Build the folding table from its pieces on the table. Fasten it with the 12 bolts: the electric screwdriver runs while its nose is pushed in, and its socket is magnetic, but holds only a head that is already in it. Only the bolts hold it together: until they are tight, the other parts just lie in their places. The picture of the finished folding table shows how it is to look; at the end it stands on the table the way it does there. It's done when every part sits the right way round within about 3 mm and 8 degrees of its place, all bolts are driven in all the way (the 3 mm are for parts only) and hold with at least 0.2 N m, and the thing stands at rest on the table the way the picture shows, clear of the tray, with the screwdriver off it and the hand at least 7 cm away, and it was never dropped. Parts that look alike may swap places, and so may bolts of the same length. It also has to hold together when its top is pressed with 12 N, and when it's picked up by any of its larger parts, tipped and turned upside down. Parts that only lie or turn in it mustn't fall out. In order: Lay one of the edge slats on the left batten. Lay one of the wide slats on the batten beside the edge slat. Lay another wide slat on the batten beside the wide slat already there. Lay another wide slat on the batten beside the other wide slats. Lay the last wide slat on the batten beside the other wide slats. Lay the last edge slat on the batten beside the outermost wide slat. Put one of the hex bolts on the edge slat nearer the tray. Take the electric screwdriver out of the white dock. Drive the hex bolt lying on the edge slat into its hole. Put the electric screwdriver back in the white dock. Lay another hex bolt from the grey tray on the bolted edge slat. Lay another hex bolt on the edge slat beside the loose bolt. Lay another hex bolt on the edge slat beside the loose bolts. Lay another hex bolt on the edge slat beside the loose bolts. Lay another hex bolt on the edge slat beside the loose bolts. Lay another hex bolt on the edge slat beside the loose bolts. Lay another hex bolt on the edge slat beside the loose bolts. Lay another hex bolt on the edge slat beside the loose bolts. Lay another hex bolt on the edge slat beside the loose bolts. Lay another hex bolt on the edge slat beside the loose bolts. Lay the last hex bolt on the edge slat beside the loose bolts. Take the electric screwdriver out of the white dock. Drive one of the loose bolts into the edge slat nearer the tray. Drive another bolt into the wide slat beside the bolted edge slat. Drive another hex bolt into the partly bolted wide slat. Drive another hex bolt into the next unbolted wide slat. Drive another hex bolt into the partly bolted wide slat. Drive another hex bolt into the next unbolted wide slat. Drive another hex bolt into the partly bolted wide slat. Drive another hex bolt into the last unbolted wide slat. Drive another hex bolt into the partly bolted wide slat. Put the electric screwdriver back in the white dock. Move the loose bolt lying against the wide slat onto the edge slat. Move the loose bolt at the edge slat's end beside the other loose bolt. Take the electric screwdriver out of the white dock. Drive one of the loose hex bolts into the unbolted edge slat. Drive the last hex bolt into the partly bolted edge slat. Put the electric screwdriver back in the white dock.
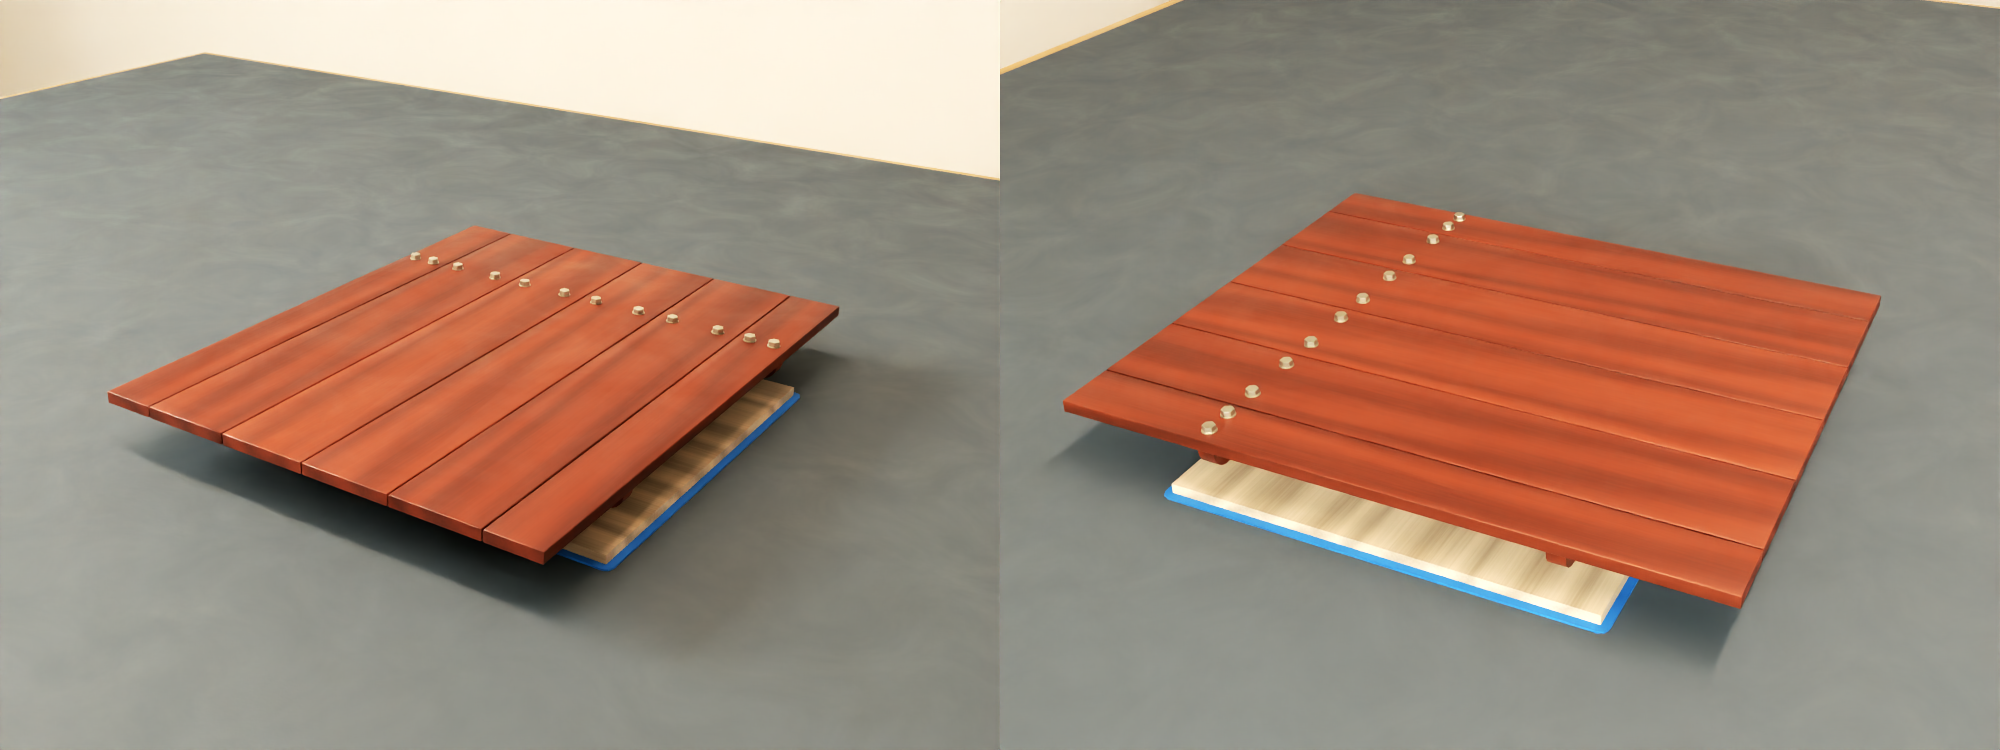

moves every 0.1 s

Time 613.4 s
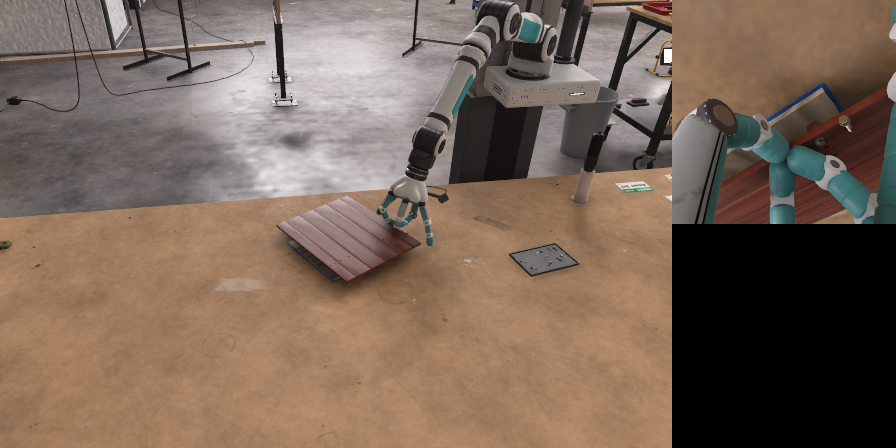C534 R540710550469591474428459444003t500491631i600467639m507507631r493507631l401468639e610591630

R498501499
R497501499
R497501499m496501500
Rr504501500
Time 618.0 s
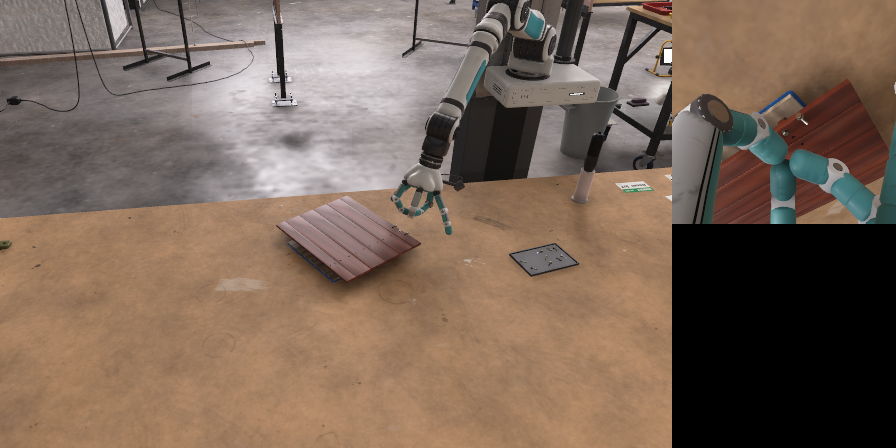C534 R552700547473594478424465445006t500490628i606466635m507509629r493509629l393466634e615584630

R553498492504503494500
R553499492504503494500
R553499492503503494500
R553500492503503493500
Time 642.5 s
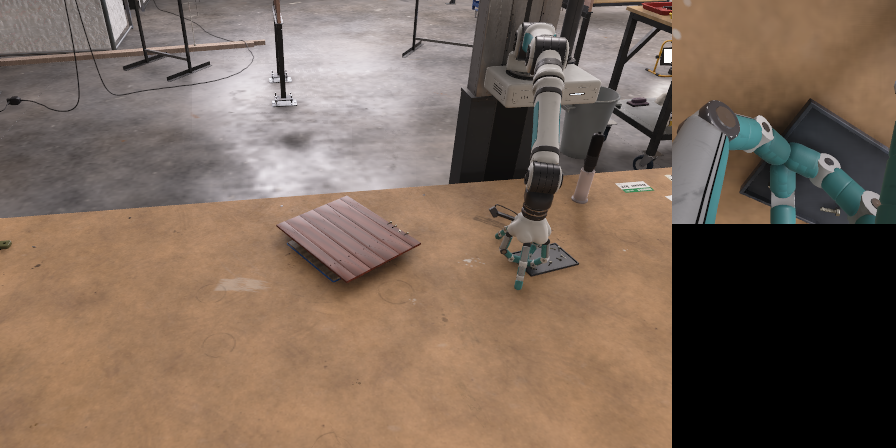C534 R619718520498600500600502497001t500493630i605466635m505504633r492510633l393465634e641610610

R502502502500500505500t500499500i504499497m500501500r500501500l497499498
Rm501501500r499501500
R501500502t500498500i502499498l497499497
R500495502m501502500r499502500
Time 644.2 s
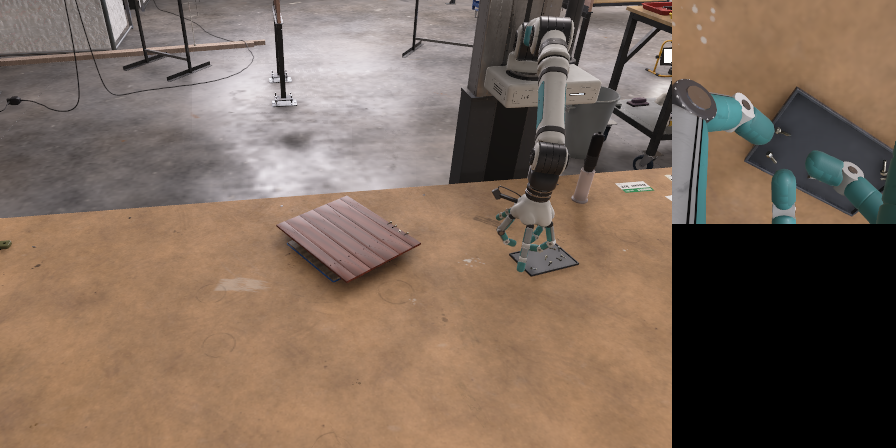C534 R618704524496600500600504497035t500474632i612464630m515521633r485521632l387463629e642598612

R491472519500500495500t500490504m507509504r493509504
R494480514500500496500t500490507m507509508r493509508
R497490507t500490510m505507509r494509511
Rt500492509m505507509r495507509
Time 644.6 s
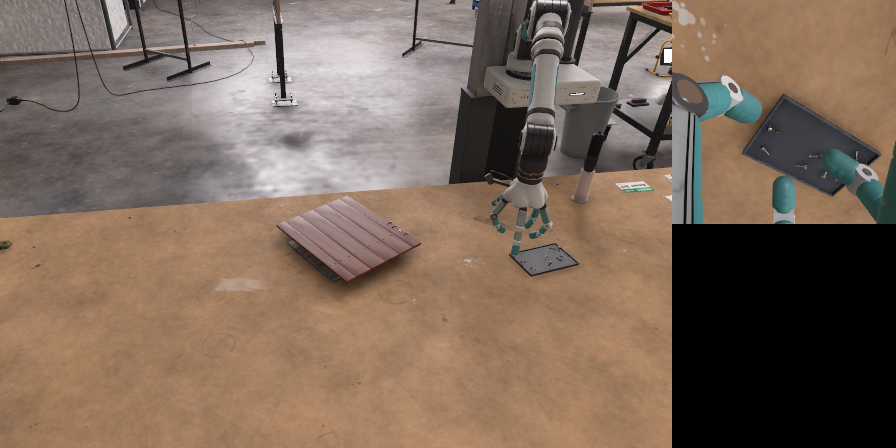C534 R615697529500600499600499497063t500460642i612464630m523531641r476532642l387463629e640588617

Rt500496505
hold
hold
hold
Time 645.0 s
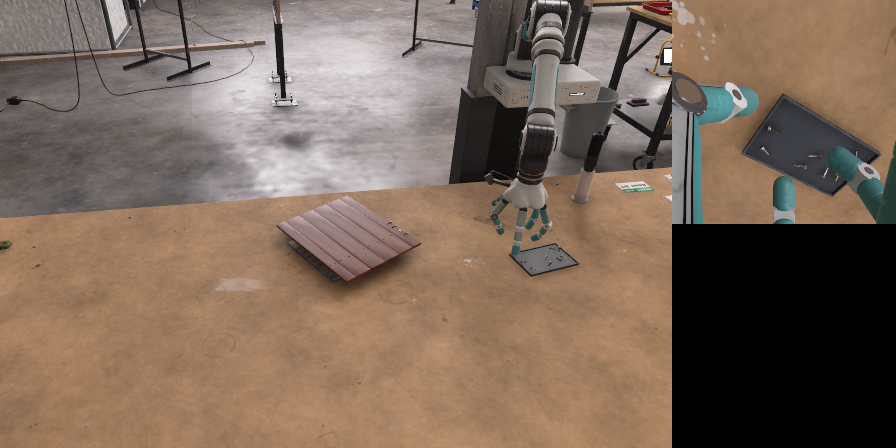C534 R615698529500600499600499497069t500458645i612464630m525535646r475535645l387463629e640588617

Rt500499500
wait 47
R501501500500499500500t500502497m499498497r502498497
R503506496500494500500t500505494m497496494r503496494
R506514490500487500500t500507492m496495492r504495492
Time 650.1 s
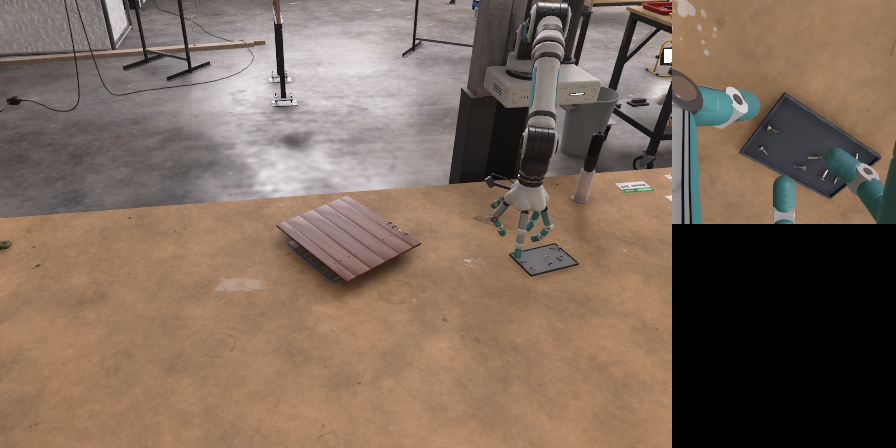C534 R616700527501600500600499503061t500461641i612463630m523531641r477531641l387463629e640590616

R508522484500480501500t500507492m495494490r505494490
R509526482500476502500t500506493m497496493r503496493
R507522484499479502500t500507496m497495496r503495496
R505515489499486501500t500507499m496494499r504494499
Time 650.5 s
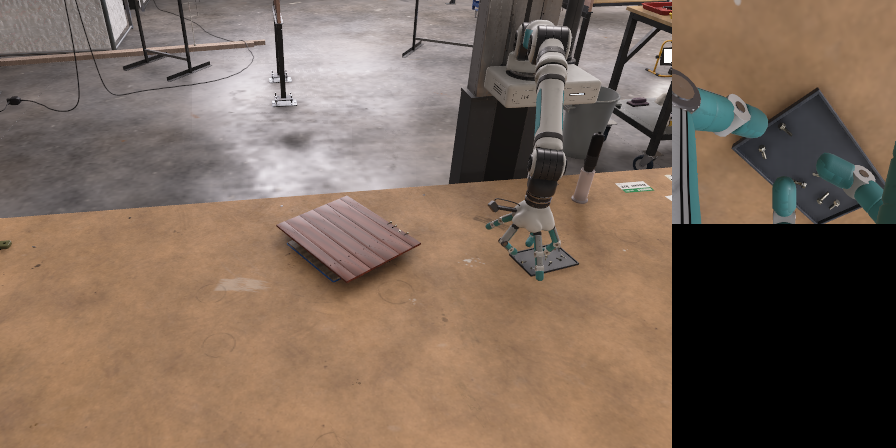C534 R619710520499600500594502533045t500470633i612463630m518525633r482525633l387463629e642603611

Rt500506500m494492500r506492500
R501501500500498500500t500505500m493491500r507491500
Rt500504500m496495500r503496500
Rt500504499m497495499r503496499
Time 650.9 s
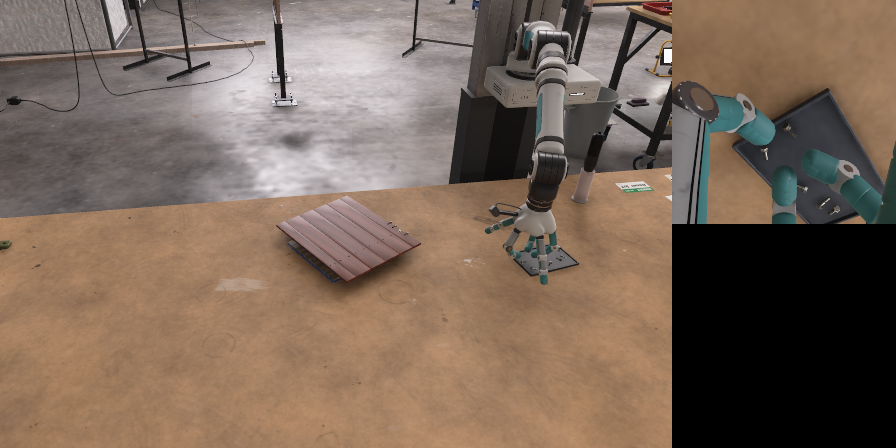C534 R620711519498600500593502537027t500477633i612463630m512516633r488517633l387463629e642606610

Rt500506500r502497500
Rm498498500
Rt500500499m499500500r500499500
Rt500503497i498501501m497496497r503496497l502501502
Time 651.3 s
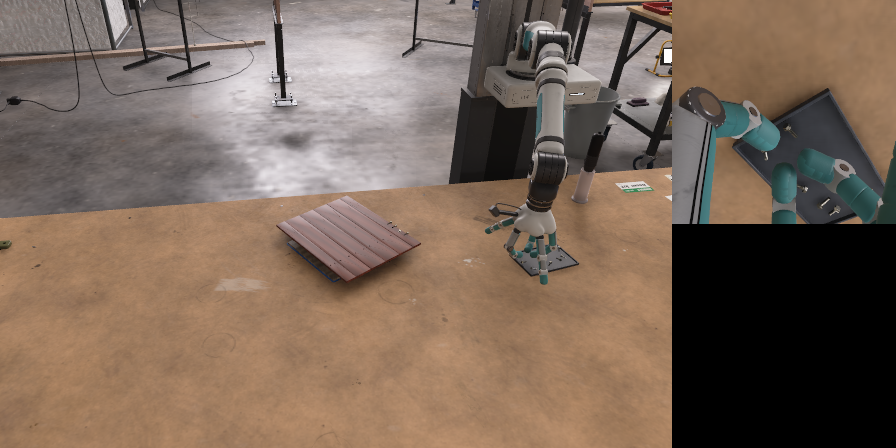C534 R620711519498600500593502537020t500481632i612464630m510514633r489514633l387464629e642606610

Rt500502500i501500499m500499500r501499500l500500499
Rt500501501m500499500l500500499
Rt500499501i501499499m500500501r500500501l499499499
Rt500502498i498501502m498498498r502497498l500500501
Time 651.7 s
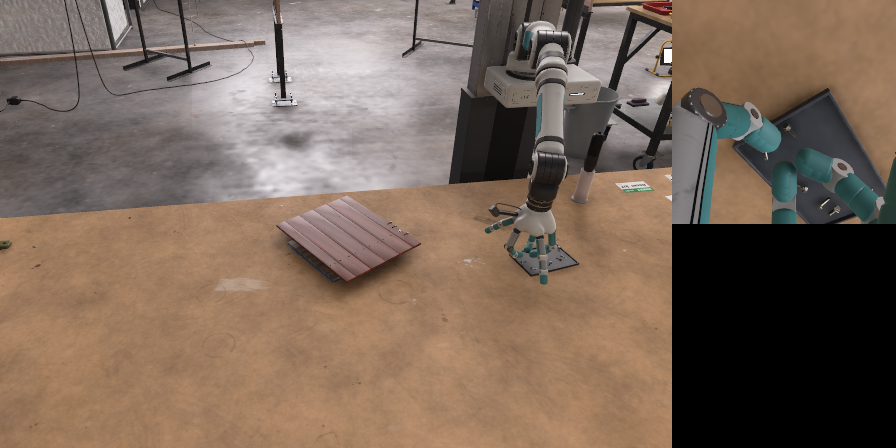C534 R620711519498600500593502537017t500482632i613463629m509513632r491513633l387463629e642606610

Rt500505497i495502505m497496497r503495497l503501503
Rt500505497i494502505m497496497r503495497l506502505
Rt500499502i500499500m502502502r498502502l502501502
Ri504498496m502503503l496499497
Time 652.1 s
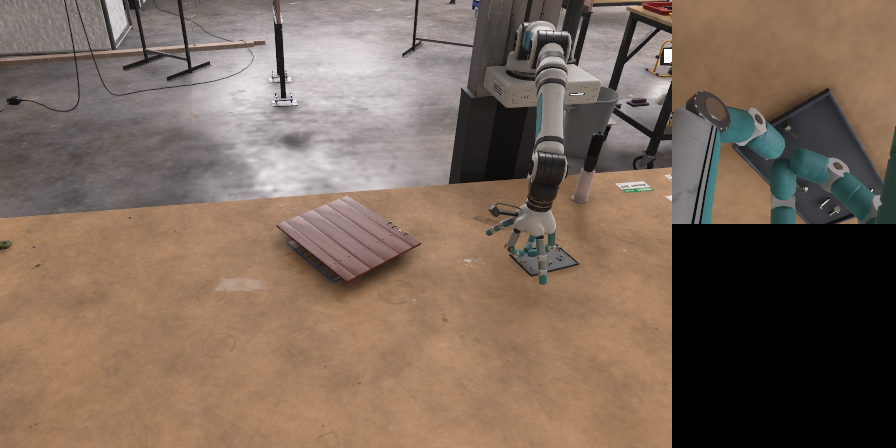C534 R620711519498600500593502537011t500485631i609464632m508511631r492510631l391465632e642606610

hold
hold
Ri501500499r500501500
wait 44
Rt500499500m501502500r499501500
R501495501499503500500t500496500m503504500r497504500
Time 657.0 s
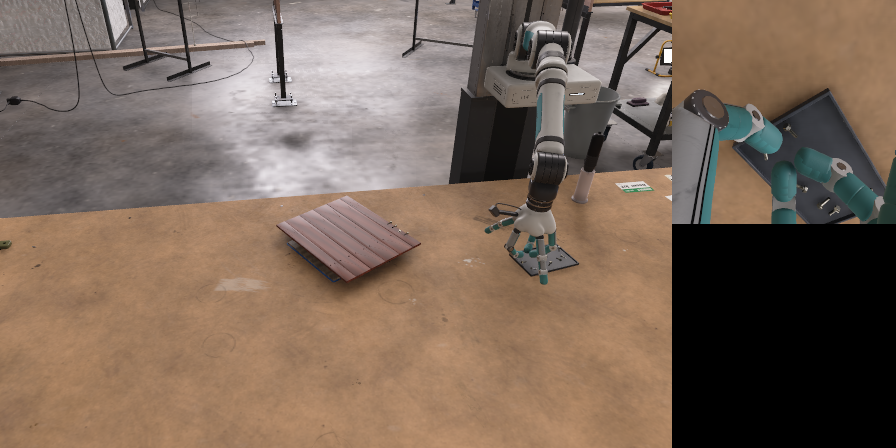C534 R620711519498600500593502537016t500484632i613463629m509513633r490513633l387464629e642606610

R501490501499506500500t500492500m505507500r495506500
R502490501499514501500t500490500m506508500r494508500
R503496502500524501500t500489500m507509500r494509500
R503499502500530501500t500489503m507509503r493510503
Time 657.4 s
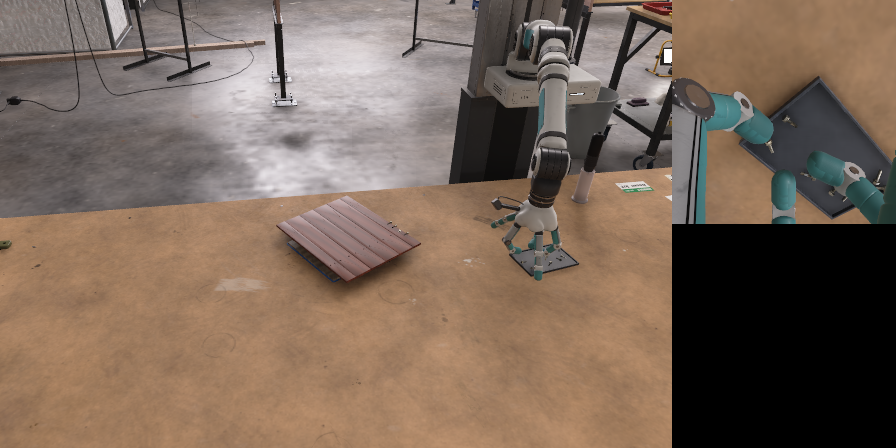C534 R621708519497600499599503516037t500473632i613463629m516521632r484521632l387464629e643603611

R503499503499532501500t500491505m506508505r494508505
R504499503498533501500t500495504
R504499503498533501500
R504499503499533501500
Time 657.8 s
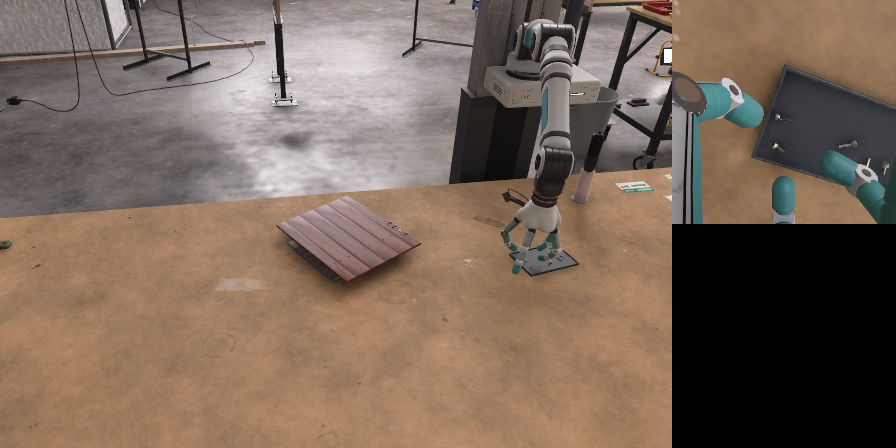C534 R622708520496600499595504468055t500464637i613463629m521529637r479529637l387464629e644602611

R504499502498533501500
R504499502498533501500
R503499503498533500500
R503498503498533500500
